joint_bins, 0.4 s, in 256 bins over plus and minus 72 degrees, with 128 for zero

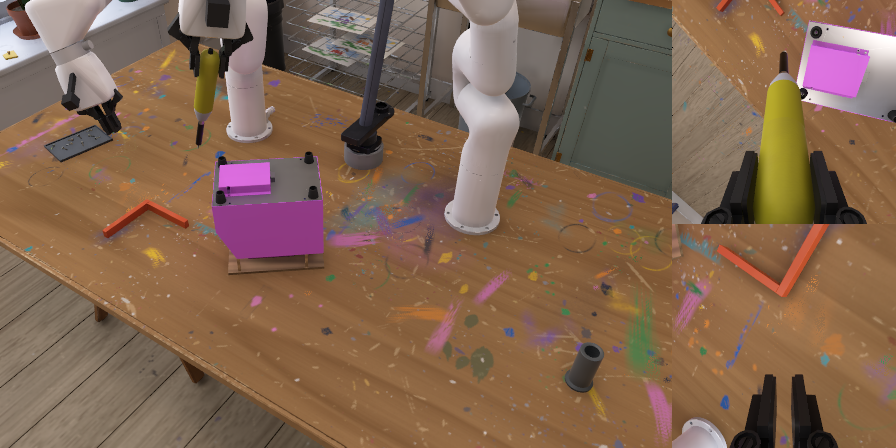R joints -44 -8 17 133 25 69 -69, 421 -419 186, -1 42 -91, 49 -79 -36, 10. L joints 46 9 -5 70 2 89 -90, 466 -33 461, 13 -14 -98, -74 64 -20, 34. Camera 1132 649 928, -63 -41 -66, -55 84 1

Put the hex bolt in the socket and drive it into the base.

122 138 124 124 115 118 177 29 128 131 131 127 113 130 94 0
